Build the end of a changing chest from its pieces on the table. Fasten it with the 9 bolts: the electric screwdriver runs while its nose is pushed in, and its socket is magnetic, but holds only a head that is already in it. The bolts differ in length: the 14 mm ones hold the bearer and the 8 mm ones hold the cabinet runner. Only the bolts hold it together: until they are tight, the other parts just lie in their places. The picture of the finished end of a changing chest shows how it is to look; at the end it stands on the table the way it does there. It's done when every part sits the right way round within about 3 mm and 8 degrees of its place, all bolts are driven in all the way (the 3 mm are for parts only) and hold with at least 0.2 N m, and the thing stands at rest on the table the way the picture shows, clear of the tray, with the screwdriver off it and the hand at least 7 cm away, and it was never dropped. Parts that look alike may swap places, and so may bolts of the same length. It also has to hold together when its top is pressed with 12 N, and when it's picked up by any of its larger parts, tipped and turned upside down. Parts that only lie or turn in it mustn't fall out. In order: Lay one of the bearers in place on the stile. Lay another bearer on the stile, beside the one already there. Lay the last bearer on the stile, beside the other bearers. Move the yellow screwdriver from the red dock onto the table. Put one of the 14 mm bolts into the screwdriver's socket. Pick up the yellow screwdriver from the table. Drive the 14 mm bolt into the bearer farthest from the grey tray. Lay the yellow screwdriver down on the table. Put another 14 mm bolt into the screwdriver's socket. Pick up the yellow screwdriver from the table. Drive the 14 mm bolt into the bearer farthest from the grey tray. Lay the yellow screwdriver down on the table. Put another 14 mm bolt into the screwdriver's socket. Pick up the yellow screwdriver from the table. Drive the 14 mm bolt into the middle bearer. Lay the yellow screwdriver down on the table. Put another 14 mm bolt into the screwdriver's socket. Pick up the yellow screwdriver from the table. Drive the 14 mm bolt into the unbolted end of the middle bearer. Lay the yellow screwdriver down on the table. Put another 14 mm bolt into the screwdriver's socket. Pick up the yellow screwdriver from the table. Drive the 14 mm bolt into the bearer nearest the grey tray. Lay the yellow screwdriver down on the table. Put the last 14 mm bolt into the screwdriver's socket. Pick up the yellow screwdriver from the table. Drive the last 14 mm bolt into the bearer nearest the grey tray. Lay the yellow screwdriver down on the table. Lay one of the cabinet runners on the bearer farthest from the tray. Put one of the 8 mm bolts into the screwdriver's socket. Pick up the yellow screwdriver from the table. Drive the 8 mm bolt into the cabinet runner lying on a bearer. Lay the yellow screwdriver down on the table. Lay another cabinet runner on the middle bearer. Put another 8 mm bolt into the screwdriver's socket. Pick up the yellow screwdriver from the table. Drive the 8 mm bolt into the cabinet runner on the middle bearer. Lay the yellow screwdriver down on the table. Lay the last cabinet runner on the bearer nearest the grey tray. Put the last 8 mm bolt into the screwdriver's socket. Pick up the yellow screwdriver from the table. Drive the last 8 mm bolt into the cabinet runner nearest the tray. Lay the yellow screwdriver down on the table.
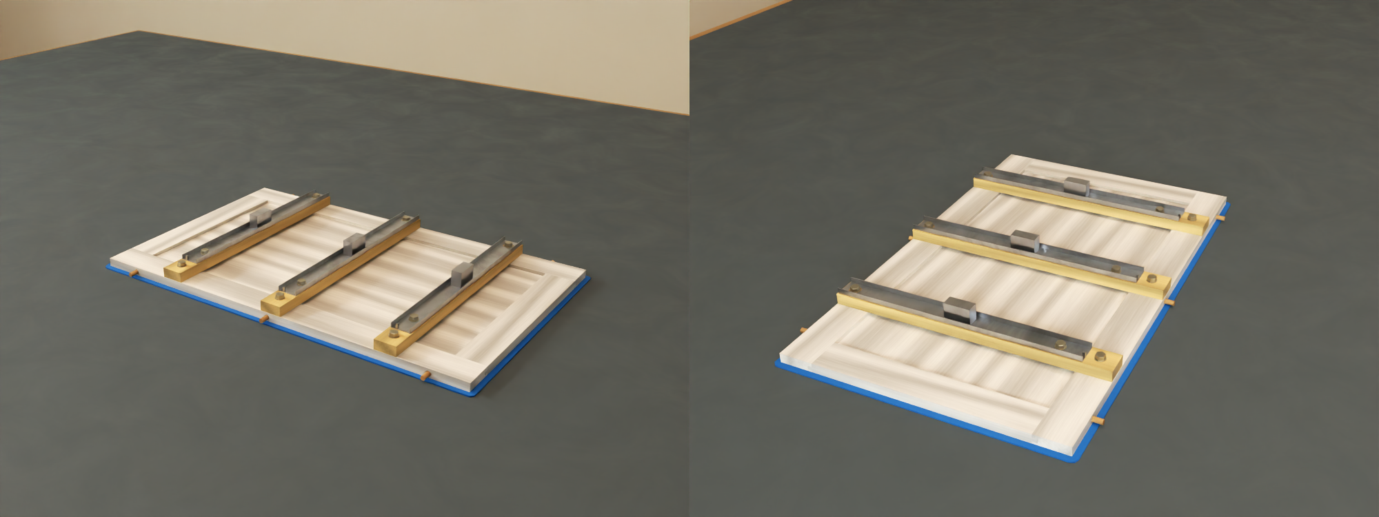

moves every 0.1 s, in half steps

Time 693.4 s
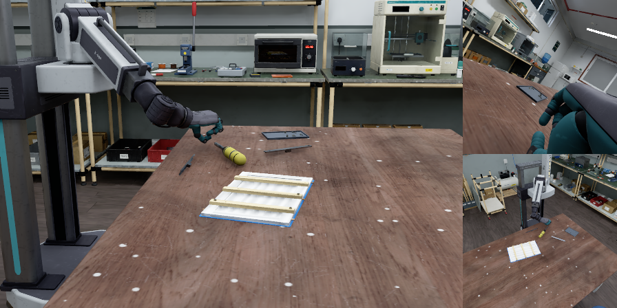C515 R484591645536586537577450541000t518535604i519561604m506535585r491531576l482533568e432551628

R510482489487504512500t500495500i499504501m500501502
R511486488486504513500t500491501i498508501l501500502
R512488486486504513500t499489500i499511501
R512490486486504515500t499490501i499511500
R512490486486504515500t499493501i499508500
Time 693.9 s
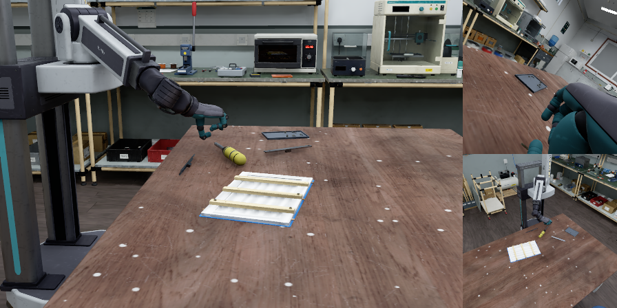C515 R486588640525594524584467543016t517523605i517573605m506536587r492532579l482533570e436542630

R512488486486504515500
R512490486486504515500
R512490486486504515500
R512490486486504515500
R513490484486504515500
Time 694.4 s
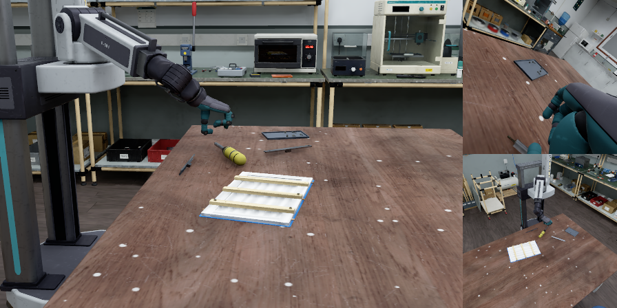C515 R488585637513598512588483544019t517521605i517575605m506536587r492532579l482533570e442533632

R512492486487502516500
R512492486487502516500
R511492488489504512500
R508494493491502509500
R505498496495500506500
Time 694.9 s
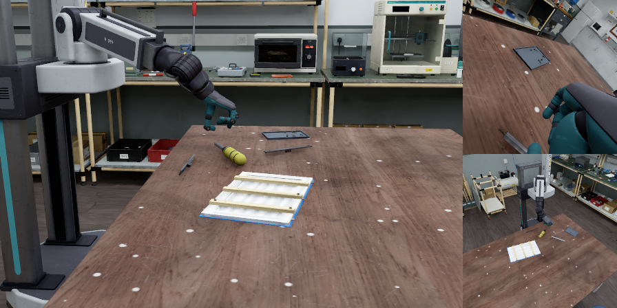C515 R490583633500600501591499542019t517521605i517575605m506536587r492532579l482533570e448527633

R504500497496500503500
R503500499
hold
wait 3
Rt500499500i500501501
Rt501495505i500507508m499505508r499500504l500500501
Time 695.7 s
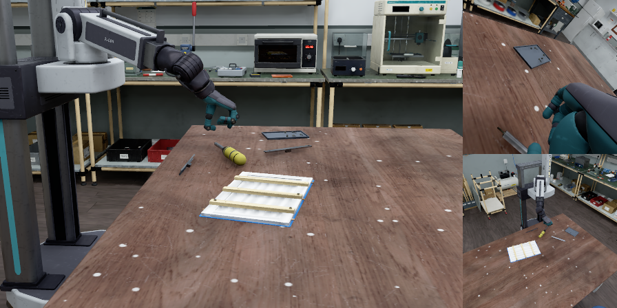C515 R490583633500600500591500542020t517521605i517575605m506536587r492532579l482533570e449527633

Rt501486513i500516514m498518525r498510523l499502511
Rt499477515i502521513m498547535r496530539l494519529
Rt498476511i504521506m499556528r495565536l490550533
Rt499483505i504513501m500544513r497564519l489562519
Rt501491501m500525501l494550501
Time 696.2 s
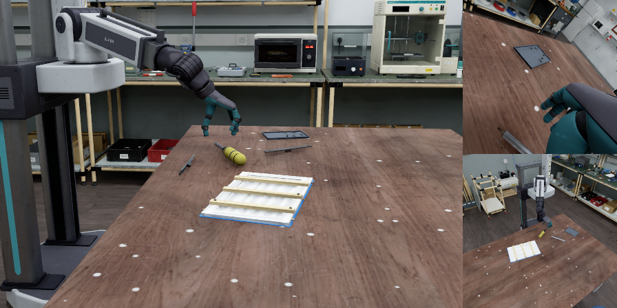C515 R490583633500600500591500542081t516496621i519600620m504584623r486574621l475562604e449527633

Rt501495500m500515499r501518497l499522495
Rt499498500i501501500r501506499l501510495
Rt498499500
R502500496t498505500i500497501m500494500r500496500l501498501
R505500489t499509500i500494502m500489500r500492500l500493503
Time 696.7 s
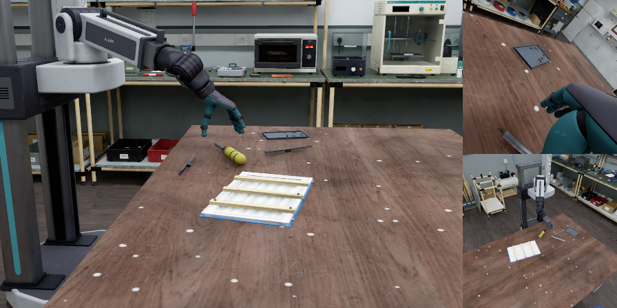C515 R490583632500600500591500542093t515491622i521603619m504604623r487605620l472600599e449527633

R512500477t500511500i500491503m500488500r500489499
R518500464t500511500i500490503m500490500r500490499l500494503
R522502457t500511500i500489502m500490500r500490500
R524502454t500511500i500489501m500495500r500490500l500497502
R525500452i500496501m500495500r500495500l500495502
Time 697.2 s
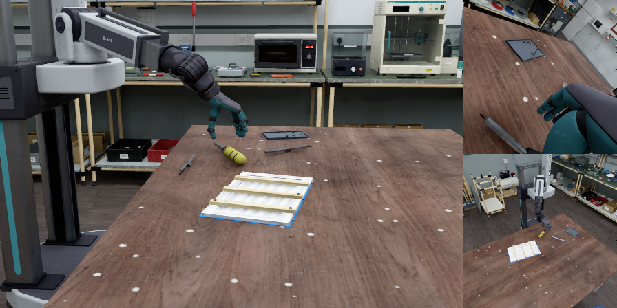C515 R495583623500600500591500542065t515508622i521588623m504587623r487588620l472591604e454527624

R523500451t500500499i500497500m500496500r500495500
R523500451t500499500i500497500l501496501
R522500453t500499500i500497500l501497501
R517498462t500501500
R514498473t500499500i500499500m500499500
